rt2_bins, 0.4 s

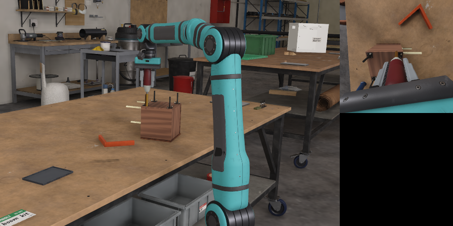R 622 -299 255, 0 0 -100, 89 45 0, 35. Base. Camera -501 1337 555, 51 -83 -21, -85 -53 3

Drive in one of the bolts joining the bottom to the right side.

0 128 128 128 128 128 128 255 128 128 128
